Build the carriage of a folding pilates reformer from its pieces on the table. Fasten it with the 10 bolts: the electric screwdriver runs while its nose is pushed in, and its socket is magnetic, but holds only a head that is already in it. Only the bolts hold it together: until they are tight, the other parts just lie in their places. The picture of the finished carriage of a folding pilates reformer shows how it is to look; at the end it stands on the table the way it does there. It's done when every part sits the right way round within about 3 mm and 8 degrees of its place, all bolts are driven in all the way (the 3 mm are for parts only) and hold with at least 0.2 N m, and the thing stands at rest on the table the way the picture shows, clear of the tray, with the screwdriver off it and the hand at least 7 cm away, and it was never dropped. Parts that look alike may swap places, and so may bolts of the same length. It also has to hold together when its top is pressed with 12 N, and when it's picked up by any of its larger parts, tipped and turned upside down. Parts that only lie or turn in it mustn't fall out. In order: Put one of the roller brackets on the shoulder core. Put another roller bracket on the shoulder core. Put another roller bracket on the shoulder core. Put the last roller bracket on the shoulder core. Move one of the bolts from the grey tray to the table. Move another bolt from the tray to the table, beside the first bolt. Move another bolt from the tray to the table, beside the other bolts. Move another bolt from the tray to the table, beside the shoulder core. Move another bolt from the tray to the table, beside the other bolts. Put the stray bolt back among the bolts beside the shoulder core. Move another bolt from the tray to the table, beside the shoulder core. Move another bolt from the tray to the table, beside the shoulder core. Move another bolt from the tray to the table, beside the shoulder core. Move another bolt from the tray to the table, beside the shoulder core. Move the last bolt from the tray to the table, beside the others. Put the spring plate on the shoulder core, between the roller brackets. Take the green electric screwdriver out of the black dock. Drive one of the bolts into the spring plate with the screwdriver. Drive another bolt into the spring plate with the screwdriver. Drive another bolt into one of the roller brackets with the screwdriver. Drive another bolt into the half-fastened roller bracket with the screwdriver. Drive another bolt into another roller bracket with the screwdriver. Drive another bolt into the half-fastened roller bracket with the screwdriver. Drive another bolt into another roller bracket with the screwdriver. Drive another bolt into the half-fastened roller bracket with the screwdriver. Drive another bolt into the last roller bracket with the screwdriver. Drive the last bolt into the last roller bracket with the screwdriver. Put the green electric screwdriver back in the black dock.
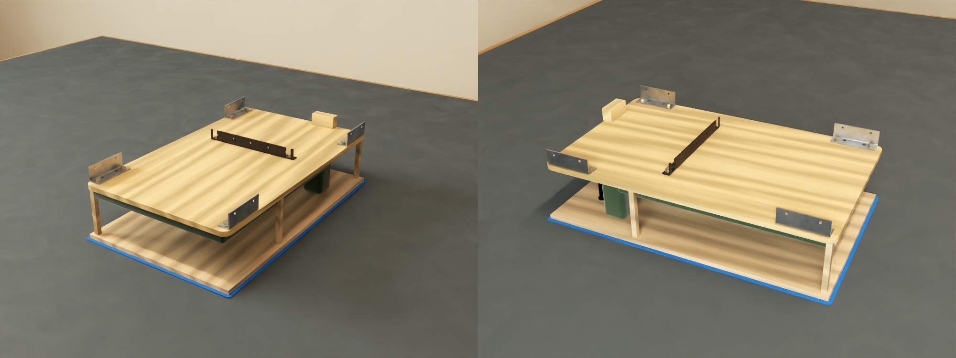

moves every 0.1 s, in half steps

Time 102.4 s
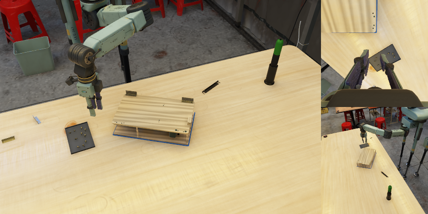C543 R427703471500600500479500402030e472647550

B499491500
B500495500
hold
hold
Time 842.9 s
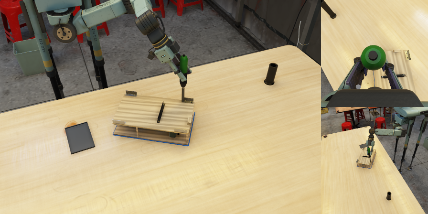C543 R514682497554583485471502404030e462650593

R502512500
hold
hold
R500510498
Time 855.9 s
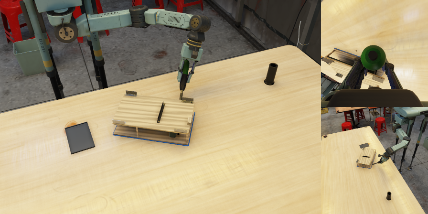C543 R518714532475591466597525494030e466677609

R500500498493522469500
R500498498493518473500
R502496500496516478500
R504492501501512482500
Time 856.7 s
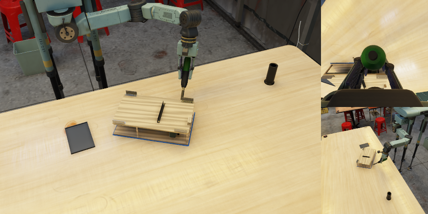C543 R519709532494597476597500476030e465672614

R506470499516506489500
R504478499513504492500
R502488500507502495500
hold
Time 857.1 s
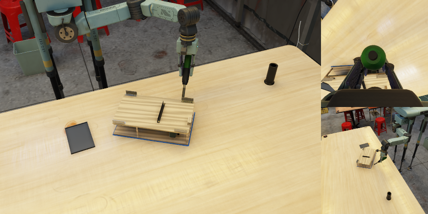C543 R520705532499599483596497473030e465666610

hold
hold
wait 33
R498502502499496504500
R497506505496488511500
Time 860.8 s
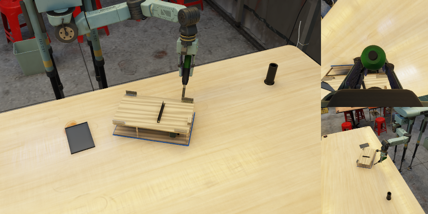C543 R520705532498599483597498474030e465666610

R493512509492476522500
R492516512490466534500
R490522510489456544500
R487526506491448554500
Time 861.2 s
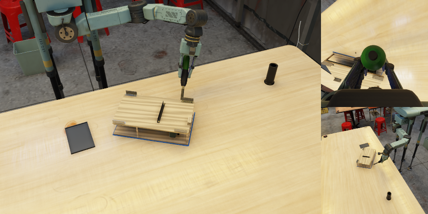C543 R518710534478594472597523501030e465671610

R487522504493450556500
R488516502497456553500
R492510499499466541500
R493508495501476530500
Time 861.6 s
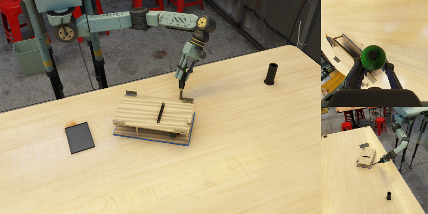C543 R516713534457582461580554526030e467678606

R495504495501488516500
R497502494
R499502494
R499502496497502494500
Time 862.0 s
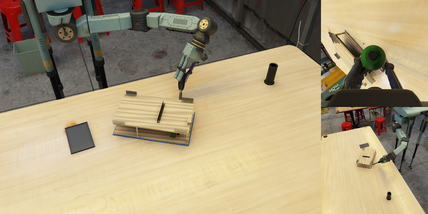C543 R515714533455580459576558529030e467679604

R498504498496508487500
R496504501494514479500
R496504503493520469500
R498504502492524463500
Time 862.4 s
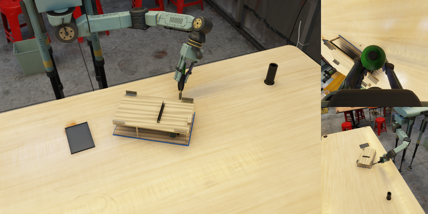C543 R515715533464584459586547519030e466680611

R498504502493528459500
R500502500495530456500
R500500500497530456500
R502498498499530458500
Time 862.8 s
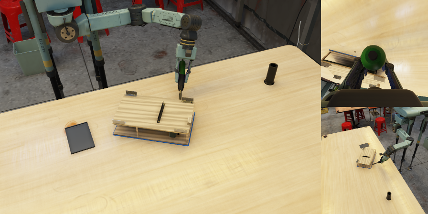C543 R515715533486591460599514496030e463680620

R501496496500530462500e492502522
R503494495502528463500
R501496496503522471500
R499494494505514481500
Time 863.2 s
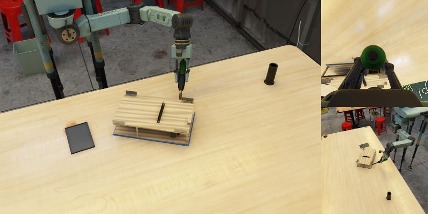C543 R515714532500592462598492480030e462680625

R499498496503506491500
hold
R500500498501498506500
R500500498502492512500
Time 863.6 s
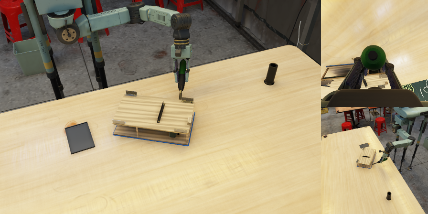C543 R515714532501593463597490479030e462680625

R500502498501486520500
R500502498503482528500
R500502498503478532500
R500500498503476532500
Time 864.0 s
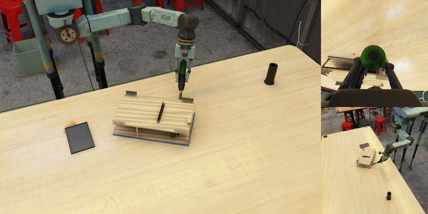C543 R515714532488592464599510492030e463679620

R498498498505478530500
R498498500504482526500
R500494502504490513500
R505490505507500503500
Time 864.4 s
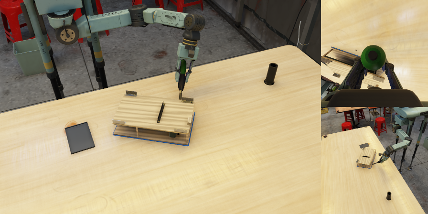C543 R515714532479591465597523502030e465679615

R511482504510514486500
R514476502512526474500
R516470497515532467500
R517468495517534467500
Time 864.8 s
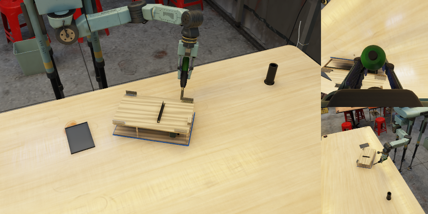C543 R518709532491597477599506485030e465673612

R515472495514528473500
R510480496509518482500
R506488497505510491500
hold
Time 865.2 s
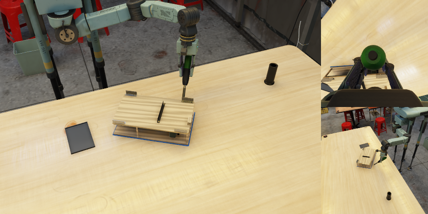C543 R520706531499599483596496473030e465667609

hold
hold
hold
hold
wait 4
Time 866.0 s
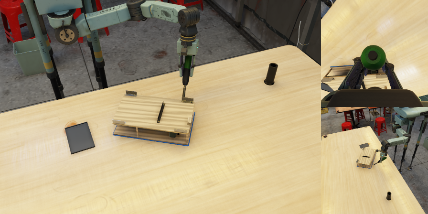C543 R520706531499599483596497473030e465667609

hold
hold
hold
hold
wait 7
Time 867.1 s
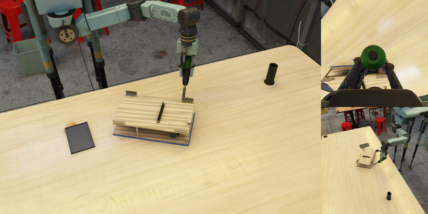C543 R520706531499599483596497473030e465667609

hold
hold
hold
hold
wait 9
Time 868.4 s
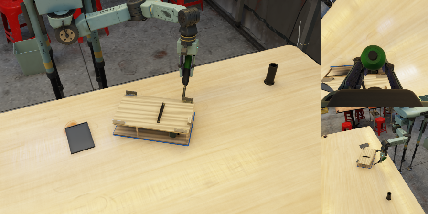C543 R520706531499599483596497473030e465667609

hold
hold
hold
hold
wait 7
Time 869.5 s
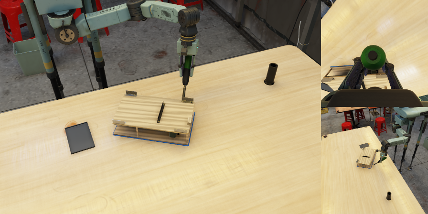C543 R520706531499599483596497473030e465667609

hold
R500500500
R498504500
R498508500
R500506500
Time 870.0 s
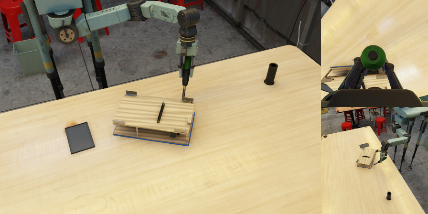C543 R520707531499599483596497473030e465668609

R502504500
R502504500
R500504500
R498504500
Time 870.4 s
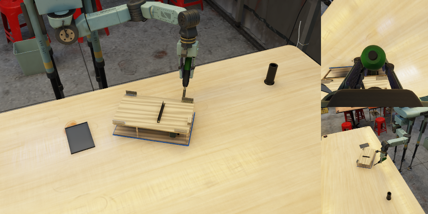C543 R520708531499599483596497473030e465669609

R500498500
hold
hold
hold
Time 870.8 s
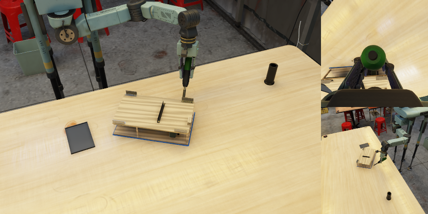C543 R520708531499599483596497473030e465669609

hold
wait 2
R498496502
hold
R500490502
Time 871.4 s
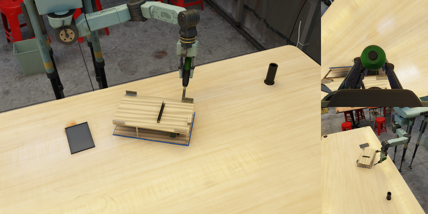C543 R520708532499599483596497473030e465668609

R500484498500502498500
R503470495501512494500
R509456492502524488500
R516438487502540477500
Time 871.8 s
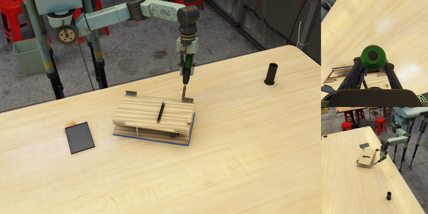C543 R521702531502599484593493465030e464665608

R519422481505558467500
R517408471507572460500
R516402461513582455500
R511408447521584454500
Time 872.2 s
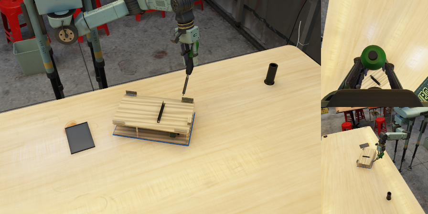C543 R525685525520597484561475425030e463656604

R507422434525582453500
R502440416529580455500
R494460408531576456500
R491480410530564462500
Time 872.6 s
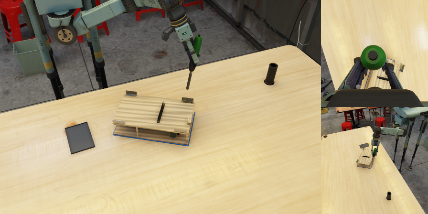C543 R526672509541590485503483402030e460648593

R489494421527554467500e502508453
R492504442521538478500
R493510459514524485500
R496512478507512493500
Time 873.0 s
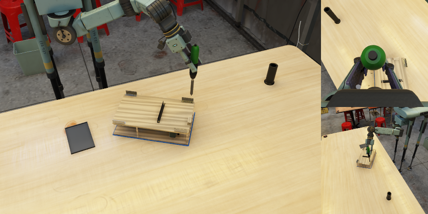C543 R524672496552584486472501404030e460649585

R497512492
R500512500
R500508502
R500504500
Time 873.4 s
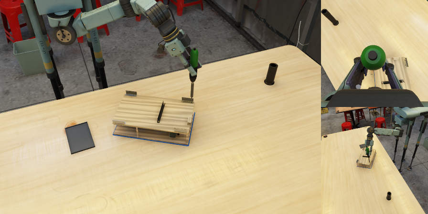C543 R524675495553583485470502405030e461650585

hold
hold
hold
hold
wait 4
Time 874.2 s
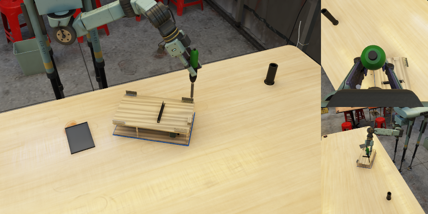C543 R524675495553584485470502405030e461650585

hold
hold
hold
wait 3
R500500500
